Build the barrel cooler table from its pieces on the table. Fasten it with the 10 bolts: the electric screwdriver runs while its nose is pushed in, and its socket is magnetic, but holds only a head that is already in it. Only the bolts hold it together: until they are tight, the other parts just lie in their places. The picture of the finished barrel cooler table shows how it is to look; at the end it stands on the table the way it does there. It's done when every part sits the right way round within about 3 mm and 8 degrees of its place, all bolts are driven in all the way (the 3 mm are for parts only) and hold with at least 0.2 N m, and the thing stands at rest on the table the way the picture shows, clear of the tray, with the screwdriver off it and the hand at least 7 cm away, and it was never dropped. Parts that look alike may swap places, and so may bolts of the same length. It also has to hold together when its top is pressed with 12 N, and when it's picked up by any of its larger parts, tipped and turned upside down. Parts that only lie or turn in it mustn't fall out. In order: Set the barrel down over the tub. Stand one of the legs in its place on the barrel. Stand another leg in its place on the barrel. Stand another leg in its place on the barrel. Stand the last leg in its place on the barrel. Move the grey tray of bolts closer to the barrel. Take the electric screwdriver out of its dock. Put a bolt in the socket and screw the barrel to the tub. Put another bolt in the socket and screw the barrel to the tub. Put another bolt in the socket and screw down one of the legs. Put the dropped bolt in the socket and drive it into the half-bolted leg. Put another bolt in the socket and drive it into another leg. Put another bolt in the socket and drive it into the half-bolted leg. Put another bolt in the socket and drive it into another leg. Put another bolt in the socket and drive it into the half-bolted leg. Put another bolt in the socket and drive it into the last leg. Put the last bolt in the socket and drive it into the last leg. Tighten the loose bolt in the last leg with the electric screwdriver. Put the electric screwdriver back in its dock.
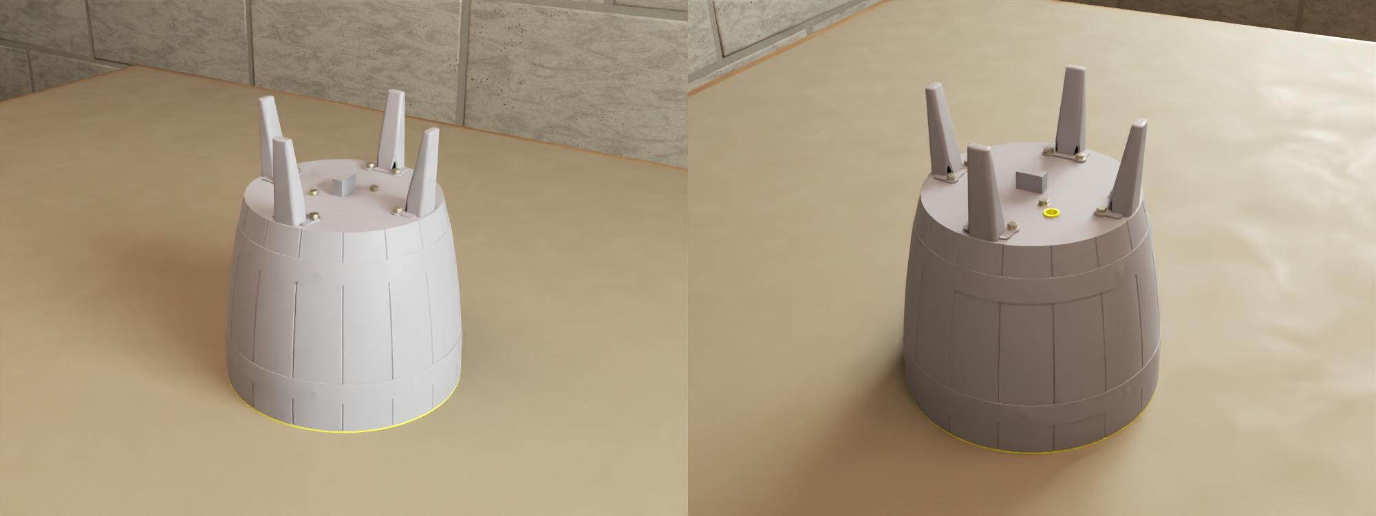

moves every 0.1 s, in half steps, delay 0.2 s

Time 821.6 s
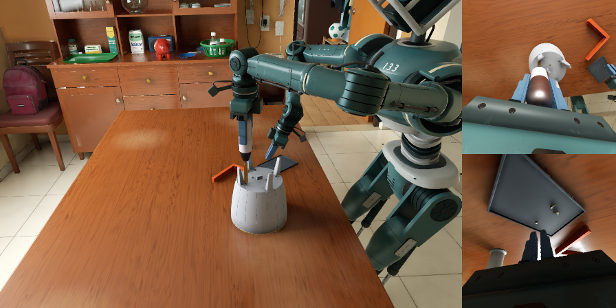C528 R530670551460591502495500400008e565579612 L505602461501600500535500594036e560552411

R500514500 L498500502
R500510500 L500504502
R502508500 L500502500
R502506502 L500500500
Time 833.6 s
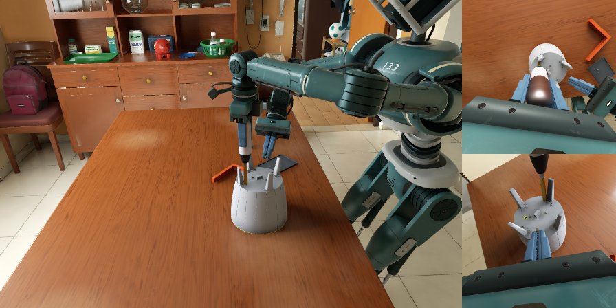C528 R521631484472564429407500536002e557592597 L504604461501600500535500594036e560553411

R494520481498500500500
R496518491
R499516496
R498512498
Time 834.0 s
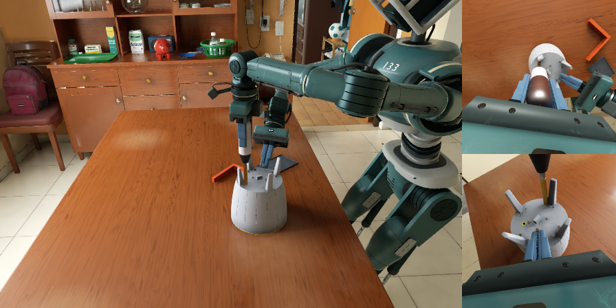C528 R519636479472564428407500536002e555595590 L504604461501600500535499594036e560553411

R498508500
R500506500
R500508500
hold
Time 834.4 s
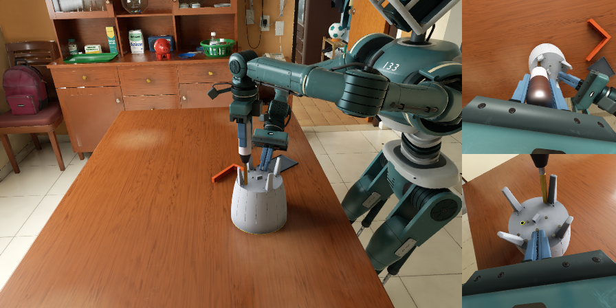C528 R519638478472563428407500536002e555597590 L504604461501600500535500594036e560553411

hold
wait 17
L500498500
L500492500
L502480500
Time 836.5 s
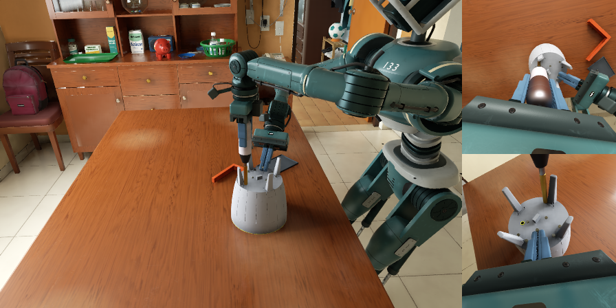C528 R519638478472563428407500536002e556597590 L504604461501600500535500594036e560553411

L502460500
L505450503
L514458517
L524470534
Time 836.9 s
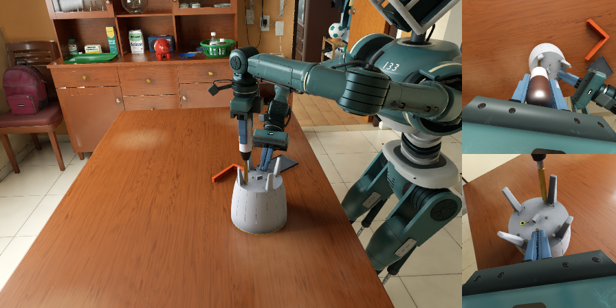C528 R519638478472563428407500536002e555597590 L505601461501600500535500594036e560551411

L530482547
L531490551
L528496545
L522494534
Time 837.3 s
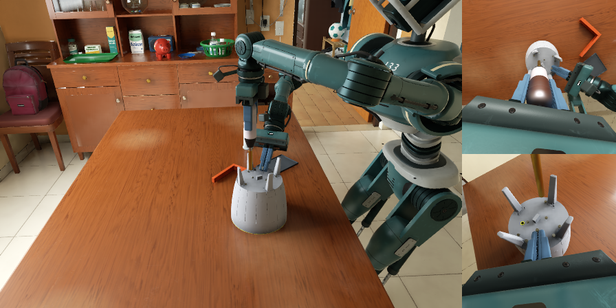C528 R519638478472563428407500536002e555597590 L509594467501600500535500594036e560548413

L515496523
L509496514
hold
hold
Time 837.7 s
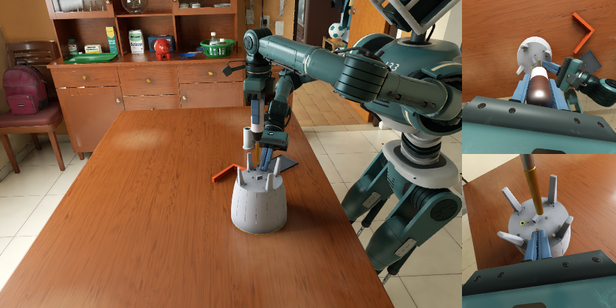C528 R519638478472563428407500536002e555597590 L514593475501600500535500594036e560547416

L498498500
hold
hold
hold
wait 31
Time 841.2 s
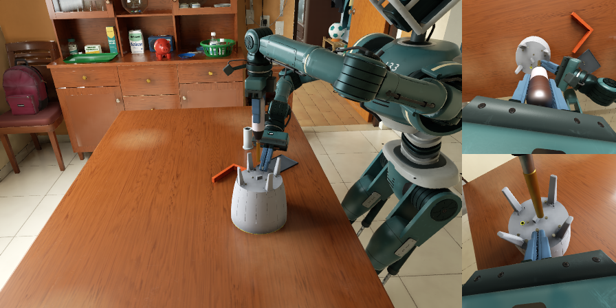C528 R519638478472563428407500536002e556597590 L514593475501600500535500594036e559546416

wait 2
L504502501
L511508506
L516516507
L516522507
L511520504
L505514503
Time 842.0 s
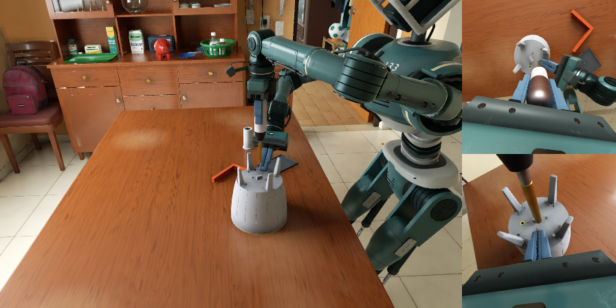C528 R519638478472563428407500536002e555597590 L517595476501600500535500594036e560547415

R502506502 L502508502
L500504500
L500502500
hold
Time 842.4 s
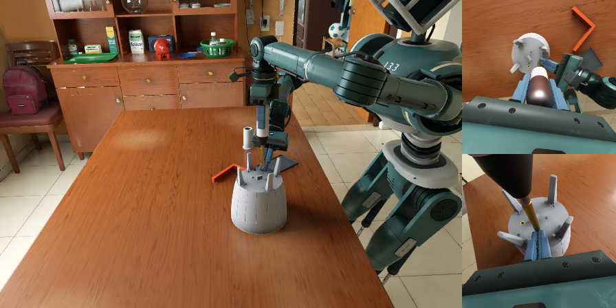C528 R519638478472563428407500536002e556597590 L518599477501600500535500594036e559548415

hold
L500498500
hold
hold
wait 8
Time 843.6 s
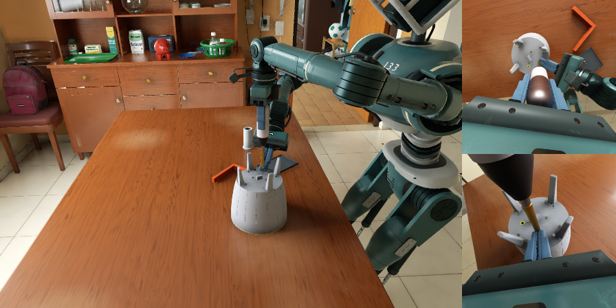C528 R519638478472563428407500536002e556597590 L518599477501600500535500594036e559549415

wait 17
L500500500
L500502500500498500500
L500502500500478500500e502492502
L502504502500456500500
L502504502500442500500
L500502502500440500500
L498502502500440498500
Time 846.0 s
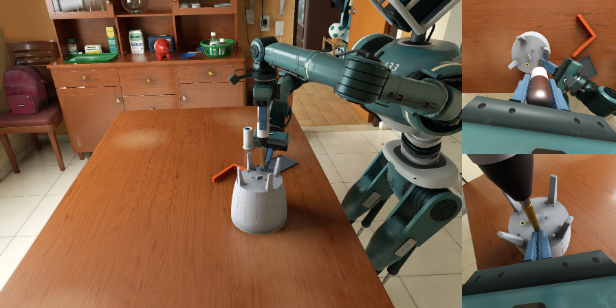C528 R519638478471563428407499536002e556597590 L518599477500600500515500599036e560547415

L498502502500442500500
R500506502 L500502500500440500500
Re496494499 L498502500500440500500
L498502500500440500500e505488503
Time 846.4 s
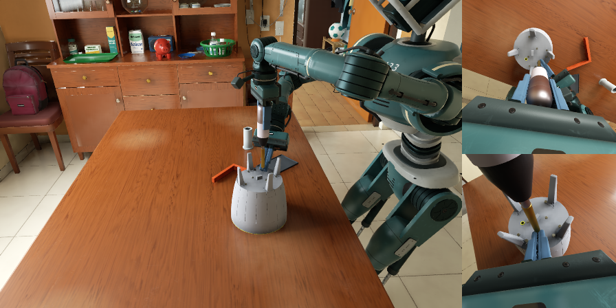C528 R519638478472563428407500536001e556597590 L518599477501600500466500594036e560545415

L498502500500440500500
L498500500500440500500
L498500500500444500500
L498500500500464500500
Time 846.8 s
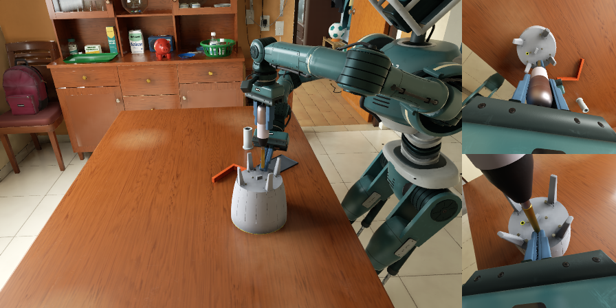C528 R519638478472563428407500536002e555596590 L518600478501600500429500571036e561543416

L498498502500484500500
hold
L500498500
hold
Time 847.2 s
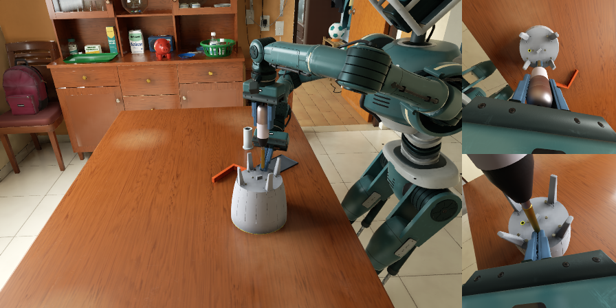C528 R519638478472563428407500536001e555596590 L518600478501600500418501558036e561543416

hold
hold
hold
hold
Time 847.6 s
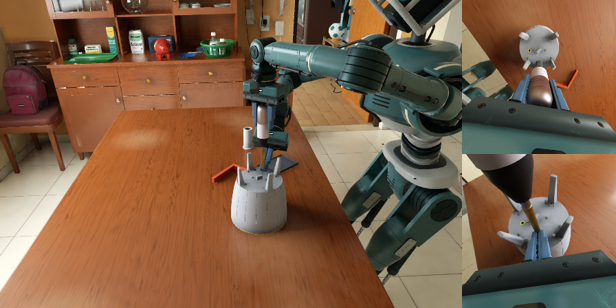C528 R519638478472563428407500536001e555596590 L518600478501600500418501558036e561543416

hold
hold
hold
hold
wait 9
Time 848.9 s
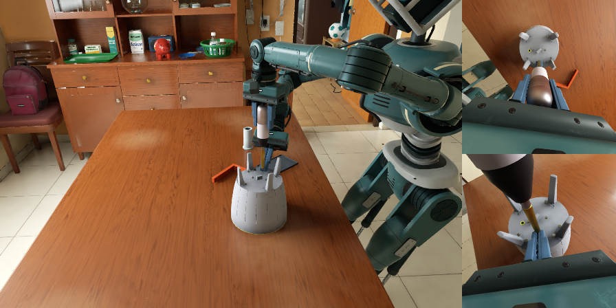C528 R519638478472563428407500536001e555596590 L518600478501600500418501558036e561543416

hold
hold
hold
hold
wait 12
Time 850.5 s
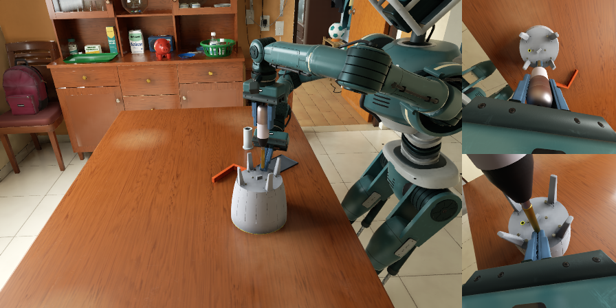C528 R519638478472563428407500536001e555596590 L518600478501600500418501558036e561543416

hold
hold
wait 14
R500508500502500500514
R500508500502500500512
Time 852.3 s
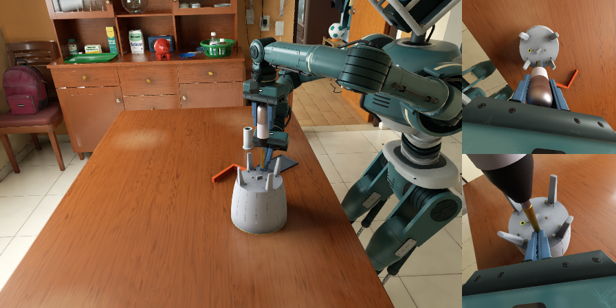C528 R519638478472563428407500536001e555596590 L518600478501600500418501558036e561543416

hold
hold
hold
hold
hold
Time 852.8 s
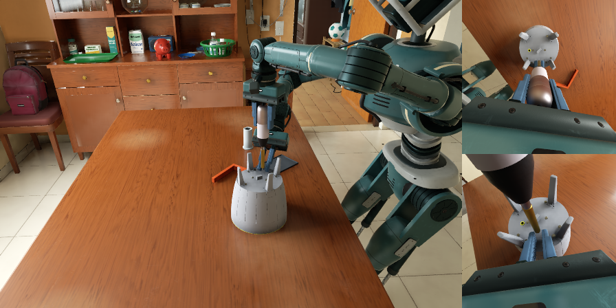C528 R518638478472563428407499536013e555596590 L518600478501600500418500558036e561543416

hold
hold
R503500503 L500496500
R504494509 L500492500500504500500
R511486524 L500488500500516500500
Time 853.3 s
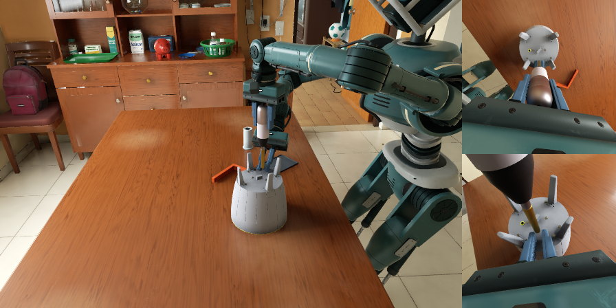C528 R519638478472563428407499536013e555596590 L518600478501600500418500558036e561543416

R519480539 L502488500500530500500
R522472553 L502492500500544500500
R521468561503504497487 L502496500500554500500
R517478562513518493500 L500496500500560500500
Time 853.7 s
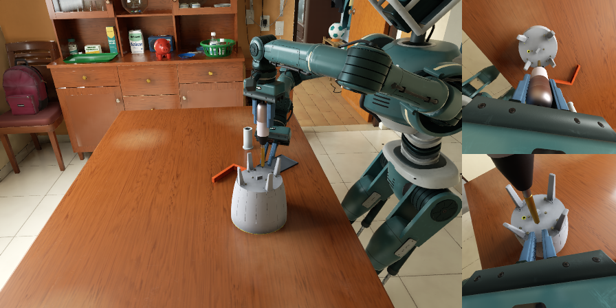C528 R521635484472564428407499536013e557595594 L518598477501600500428501569036e561543416

R515496558520534488500 L500496498500558502500
R509512549525546482500e493488495 L495498495500542500500
R503520542526550480500 L490498492502528500500e500502498
R504524536528550478500 L477498487502532500500
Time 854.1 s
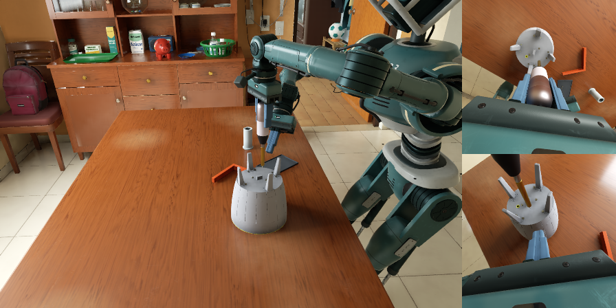C528 R525632497465572440414501551000e561591603 L518598477500600500462500592036e561545416

R508526535526550476500 L466496477500544502500
R510524535523550475500 L461498472500552500500
R511522534520550471500 L459498470500554500500
R513520534518550470500 L462500473500552500500
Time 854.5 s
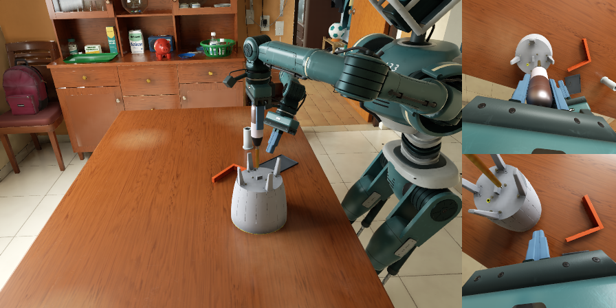C528 R526637506463588472442501582000e556590595 L512597473501600500493500600036e560547415

R513520534514550468500 L466500477500550502500
R513520534512550469500 L471502480500542502500
R513520532510552469500 L476504485500530500500
R513520530506552470500 L486508491500516500500
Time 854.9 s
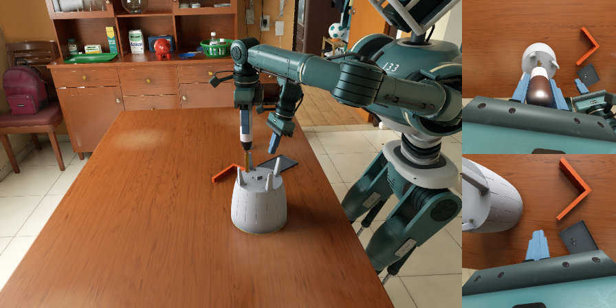C528 R529641512475597491471502596000e554590591 L505598468501600500525500597036e559549416

R513520530502554473500 L495510497
R513522530499556476500 L502510500
R512522528495556478500 L502508500500500500500
R513522530496556482500 L502506500
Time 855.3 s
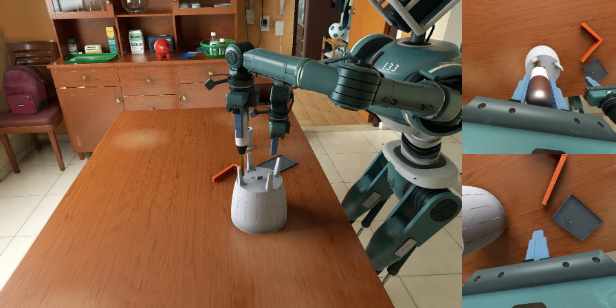C528 R531645518495600500510500599000e554593590 L502600466501600500535500594036e558551417

R513520530495558487500e519510531 L500504500
R510520528496558491500 L500504500
R508520529494560493500 L500506500
R508520529494560493500 L500506502
